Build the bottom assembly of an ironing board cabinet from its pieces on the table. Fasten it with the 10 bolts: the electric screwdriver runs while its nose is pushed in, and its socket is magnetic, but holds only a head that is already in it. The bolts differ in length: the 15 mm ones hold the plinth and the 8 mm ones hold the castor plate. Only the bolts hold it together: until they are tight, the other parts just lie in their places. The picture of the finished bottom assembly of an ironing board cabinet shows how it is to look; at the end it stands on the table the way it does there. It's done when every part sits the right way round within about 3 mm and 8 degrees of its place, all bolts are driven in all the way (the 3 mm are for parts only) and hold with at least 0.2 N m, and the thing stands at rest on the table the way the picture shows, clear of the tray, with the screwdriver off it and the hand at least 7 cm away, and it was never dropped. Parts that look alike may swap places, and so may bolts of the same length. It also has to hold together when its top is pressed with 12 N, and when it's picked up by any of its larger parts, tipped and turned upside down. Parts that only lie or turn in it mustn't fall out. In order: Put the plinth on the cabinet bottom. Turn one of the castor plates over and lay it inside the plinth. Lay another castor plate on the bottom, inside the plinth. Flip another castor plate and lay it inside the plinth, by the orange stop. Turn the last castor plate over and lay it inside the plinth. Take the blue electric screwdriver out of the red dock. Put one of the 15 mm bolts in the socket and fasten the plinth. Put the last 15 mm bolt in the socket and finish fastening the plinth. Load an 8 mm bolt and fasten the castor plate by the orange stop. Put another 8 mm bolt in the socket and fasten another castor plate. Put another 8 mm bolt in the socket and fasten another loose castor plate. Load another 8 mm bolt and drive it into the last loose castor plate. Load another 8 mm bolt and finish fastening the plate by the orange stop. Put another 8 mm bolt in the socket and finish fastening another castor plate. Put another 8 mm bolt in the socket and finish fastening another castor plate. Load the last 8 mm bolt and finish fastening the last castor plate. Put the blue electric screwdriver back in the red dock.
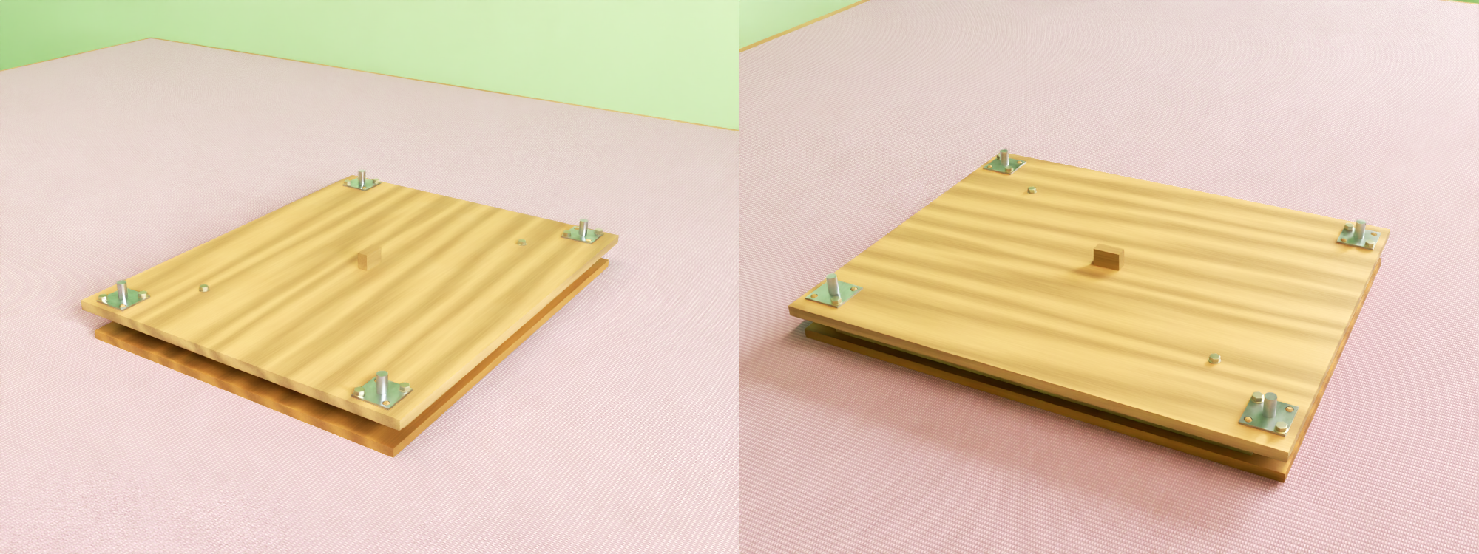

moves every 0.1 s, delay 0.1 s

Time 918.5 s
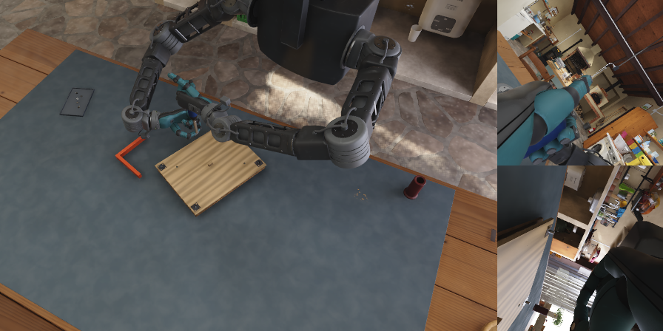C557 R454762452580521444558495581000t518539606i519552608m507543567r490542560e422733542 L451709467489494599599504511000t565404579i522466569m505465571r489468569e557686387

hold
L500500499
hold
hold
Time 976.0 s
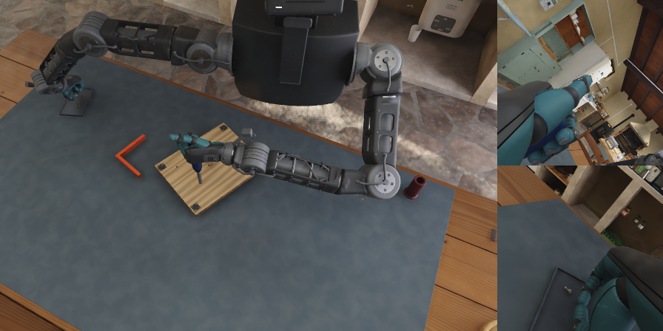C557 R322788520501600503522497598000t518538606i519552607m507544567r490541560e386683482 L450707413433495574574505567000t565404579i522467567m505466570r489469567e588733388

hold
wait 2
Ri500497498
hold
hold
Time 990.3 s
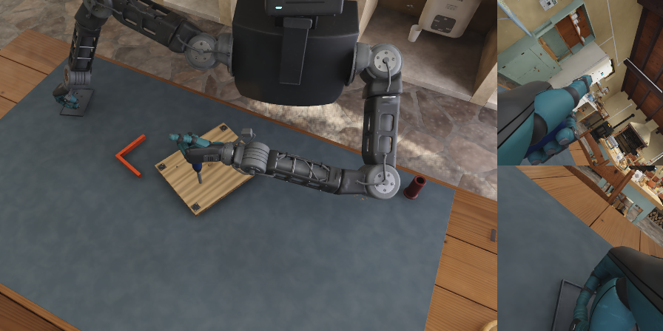C557 R320788505499600500405499531000t518539606i519551607m507544567r490541560e395665502 L450707413433495574574505567000t565404579i522467567m505466570r489469567e588733388

R497510502
R499509500500500501500
R500507499
hold
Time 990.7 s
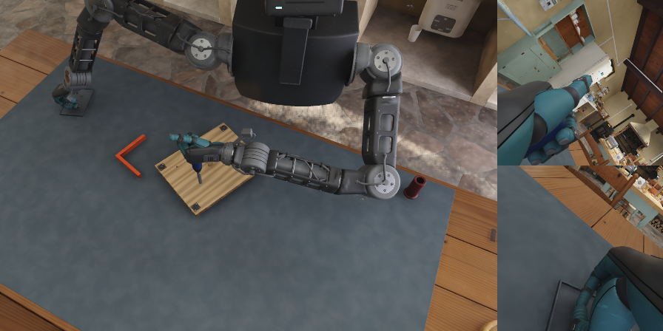C557 R317792507497600501404497529000t518539606i519551607m507544567r490541560e394670504 L450707413433495574574505567000t565404579i522467567m505466570r489469567e588733388

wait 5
R500500500
hold
R500501500
hold
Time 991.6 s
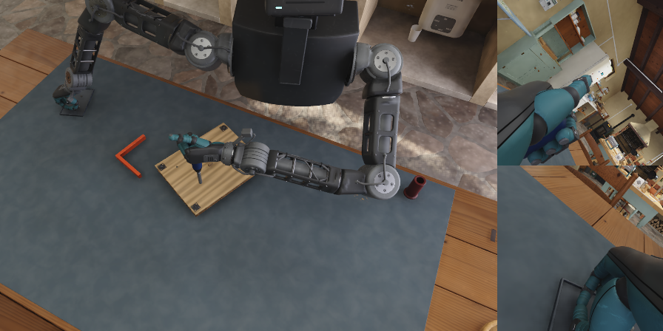C557 R317793507497600501404497529000t518539606i519551607m507544567r490541560e394671504 L450707413433495574574505567000t565404579i522467567m505466570r489469567e588733388

hold
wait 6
Rt500501500i500499500
Rt500499500i500501500
Rt500497500i500503500
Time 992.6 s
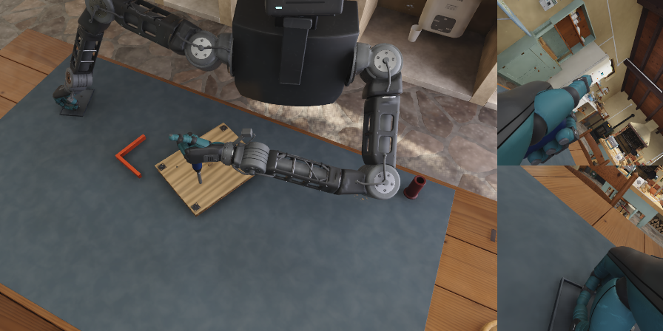C557 R317793507497600500404497529000t518538606i519551608m507544567r490541560e394671504 L450707413433495574574505567000t565404579i522467567m505466570r489469567e588733388

hold
Rt500499500i499505500m500500502r500499503
Rt500498500i499507500m500500505r500499504
Rm500500505r500499505
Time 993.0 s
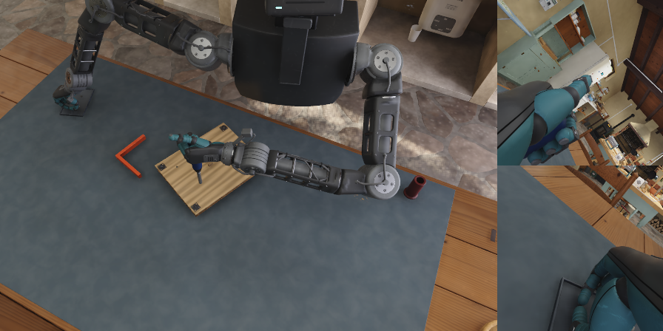C557 R317793507497600500404497529000t518536606i519556607m507544568r490541561e394671504 L450707413433495574574505567000t565404579i522467567m505466570r489469567e588733388

Rm500500504
hold
Rm499500502r500500501
R500498500
R500495501m500500501
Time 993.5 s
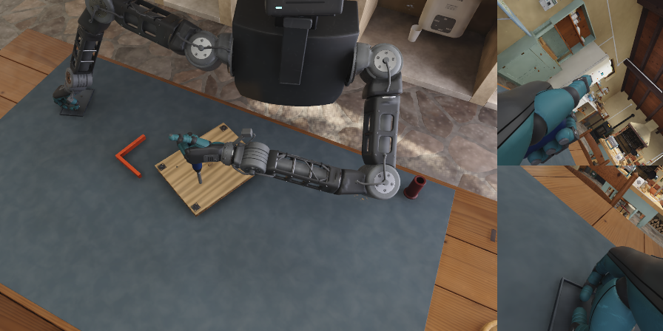C557 R317793507497600500404497529002t518534606i518560607m506543573r490540566e394671504 L450707413433495574574505567000t565404579i522467567m505466570r489469567e588733388

R501492503
R501491505
R502491506
R502491506
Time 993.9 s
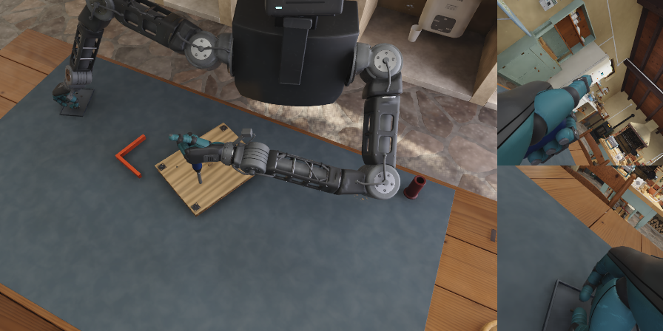C557 R318790508497600501404497529003t518534606i518561607m506543574r490540566e395669505 L450707413433495574574505567000t565404579i522467567m505466570r489469567e588733388

R501494504
hold
hold
hold
